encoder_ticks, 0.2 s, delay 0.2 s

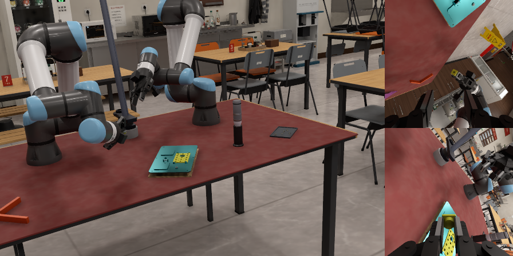R joints -6 30 86 48 60 131, 496 -214 948, -74 58 -34, 7 56 82, 14. L joints 52 2 136 195 101 151, 314 -54 1017, 66 -54 -53, 75 43 50, 41. Camera 1955 -728 1427, -83 47 -30, 50 86 -6
1974,2389,3025,2600,2732,3538,14,2642,2067,3592,4263,3194,3767,41

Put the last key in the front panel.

2012,2456,3094,2362,2669,3481,9,2673,2157,3557,4393,3225,3713,38
